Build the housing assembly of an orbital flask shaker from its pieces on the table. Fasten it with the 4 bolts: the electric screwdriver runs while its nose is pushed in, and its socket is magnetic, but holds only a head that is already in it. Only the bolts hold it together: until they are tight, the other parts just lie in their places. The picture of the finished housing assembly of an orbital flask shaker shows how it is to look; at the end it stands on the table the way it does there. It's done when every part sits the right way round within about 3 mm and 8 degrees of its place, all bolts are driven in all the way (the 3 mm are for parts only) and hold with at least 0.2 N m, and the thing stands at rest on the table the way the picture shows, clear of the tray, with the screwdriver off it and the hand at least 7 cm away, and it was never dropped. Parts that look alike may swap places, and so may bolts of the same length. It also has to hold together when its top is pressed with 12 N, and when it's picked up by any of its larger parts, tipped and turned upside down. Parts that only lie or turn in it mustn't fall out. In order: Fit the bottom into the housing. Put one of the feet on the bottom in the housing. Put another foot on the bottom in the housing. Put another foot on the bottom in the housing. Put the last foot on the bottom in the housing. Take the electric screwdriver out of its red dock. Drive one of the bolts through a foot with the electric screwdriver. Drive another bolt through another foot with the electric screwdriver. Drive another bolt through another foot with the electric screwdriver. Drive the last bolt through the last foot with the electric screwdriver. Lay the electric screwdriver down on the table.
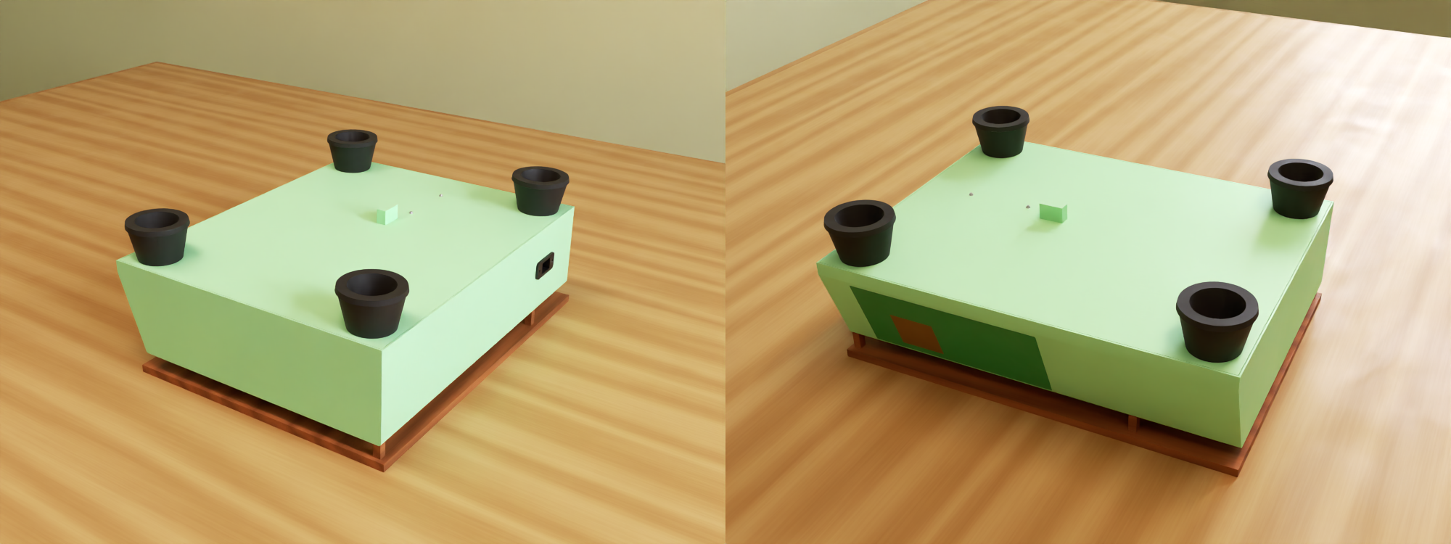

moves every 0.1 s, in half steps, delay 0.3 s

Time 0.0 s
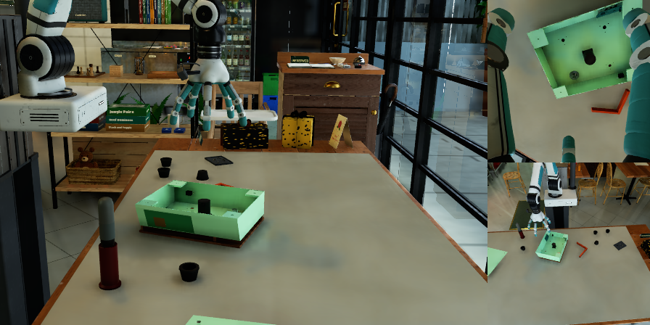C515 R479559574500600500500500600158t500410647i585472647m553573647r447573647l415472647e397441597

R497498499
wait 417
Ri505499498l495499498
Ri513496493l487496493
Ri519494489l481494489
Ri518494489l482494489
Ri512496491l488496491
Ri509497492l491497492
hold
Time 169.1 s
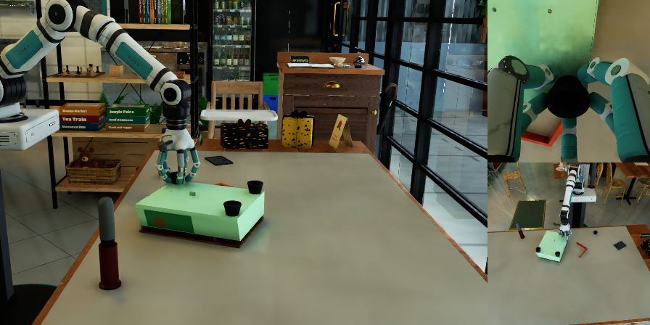C515 R452613625500600500469500595050t500467646i531490646m519527646r481527646l469490646e370497652

R497496499m501501500
R499476498
R499454498
R499442498
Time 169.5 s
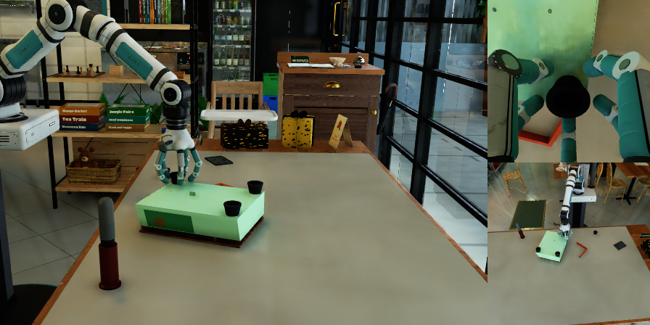C515 R452613625500600500469500595061t500462646i536488646m522531646r477531646l463488646e369497652

R496446498
R496464498
hold
R499498498
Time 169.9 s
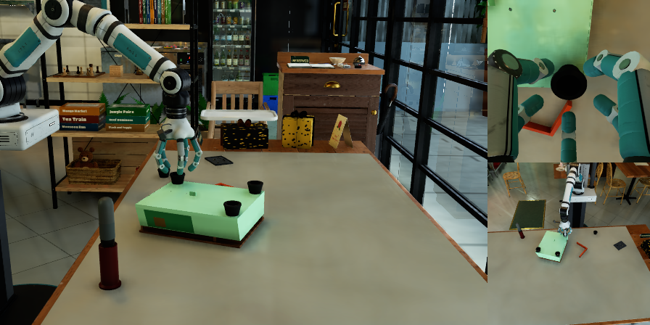C515 R452602624500600500469500595061t500462646i537488646m523531646r477531646l463488646e366493653

hold
hold
hold
hold
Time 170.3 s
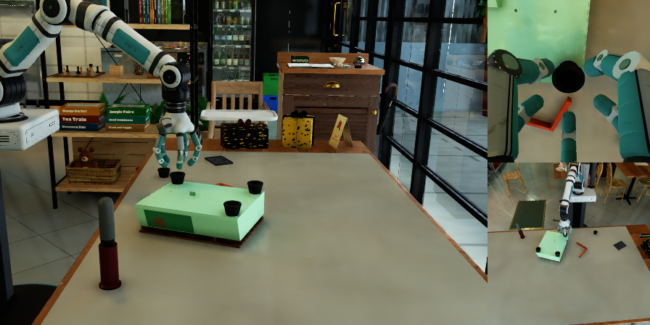C515 R452601624500600500469500595061t500462646i537488646m523531646r477531646l463488646e366492653

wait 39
R496496512
R489492535
R480494561
R472504582
R471510595
R476510599
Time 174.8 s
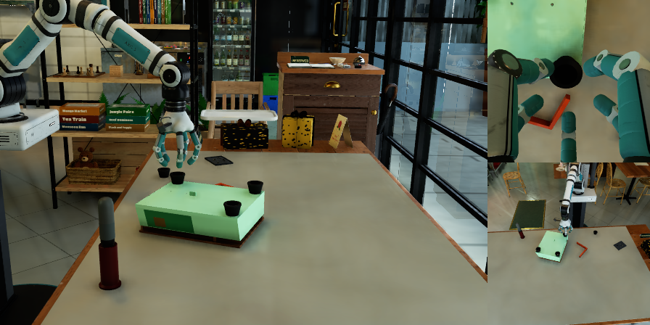C515 R451600629500600500469500595061t500462646i537488646m523531646r477531646l463488646e363489656

R476510596
R474518593
R473522591
R474526593
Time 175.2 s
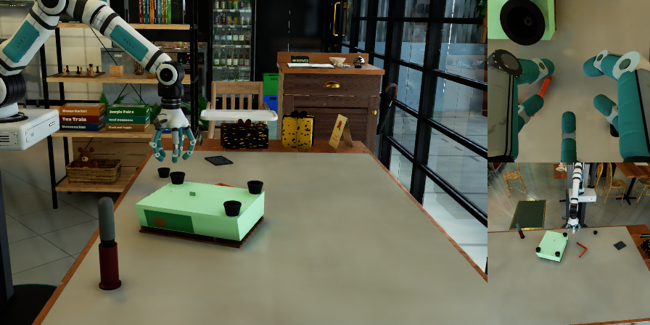C515 R445602650500600500469500595061t500462646i537488646m523531646r477531646l463488646e359485665

R473526596
R471526599
R471524599
R473524598
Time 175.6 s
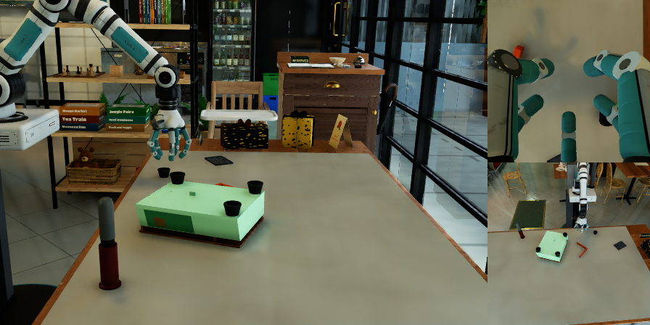C515 R439608671500600500469500595061t500462646i537488646m523531646r477531646l463488646e358483673

R473528596
R474532593
R478532581
R485532562
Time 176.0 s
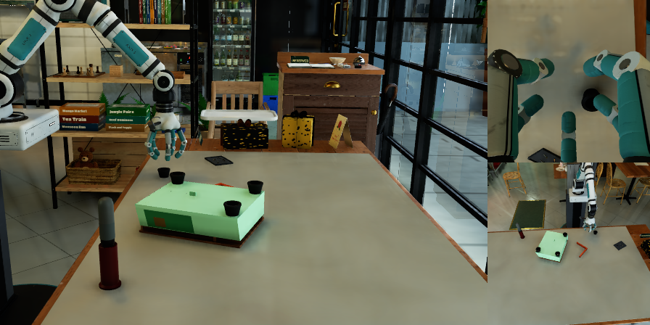C515 R433614693500600500469500595061t500462646i537488646m523531646r477531646l463488646e358484682

R490524537
R495510515
hold
hold
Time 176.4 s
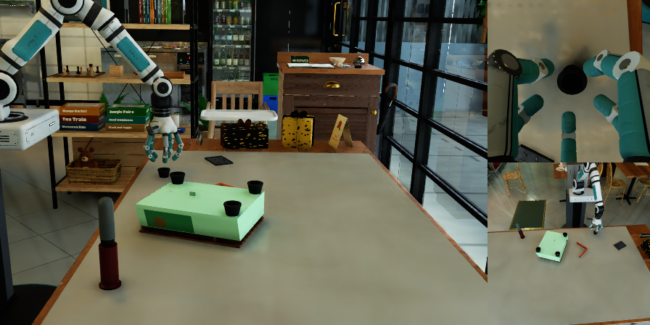C515 R429621709500600500469500595061t500462646i537488646m523531646r477531646l463488646e360487689

R499498498500500500500
hold
hold
hold
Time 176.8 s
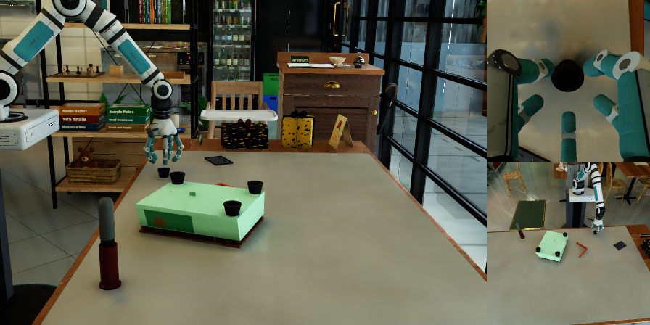C515 R429622710500600500469500595061t500462646i537488646m523531646r477531646l463488646e360487689

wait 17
R499514498
R501532497
R501538497
R499534498
